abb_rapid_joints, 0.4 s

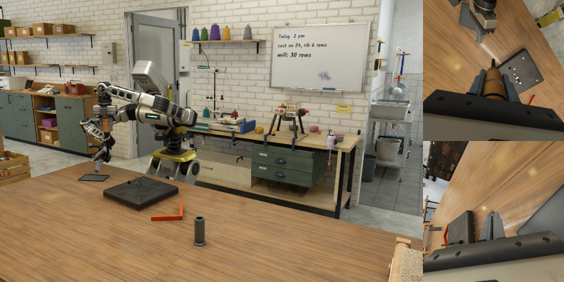R joints 67 51 -94 127 13 -55 -62, 463 -94 80, 73 35 -58, -6 -82 -57, 3. L joints 112 8 -85 70 108 -104 99, 459 0 316, 0 0 -100, -55 83 -1, 35. Torso joints 340. Base. Camera 1606 1366 666, -82 -52 -24, -54 84 0
T_ROB_R: MoveAbsJ [66.9,51.1,-94.0,127.1,13.2,-55.4,-61.7], vmax, fine, tool0;
T_ROB_R: g_MoveTo 2.8;
T_ROB_L: MoveAbsJ [111.9,8.1,-84.9,70.2,108.1,-104.3,99.0], vmax, fine, tool0;
T_ROB_L: g_MoveTo 35.2;
Set_torso [339.5];
Set_base [0.0,0.0,0.0];

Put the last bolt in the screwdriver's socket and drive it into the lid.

T_ROB_R: MoveAbsJ [64.2,52.7,-95.6,125.2,-0.9,-42.6,-66.5], vmax, fine, tool0;
T_ROB_R: g_MoveTo 0.2;
T_ROB_L: MoveAbsJ [112.0,8.1,-84.8,70.2,108.1,-104.4,99.1], vmax, fine, tool0;
T_ROB_L: g_MoveTo 25.3;
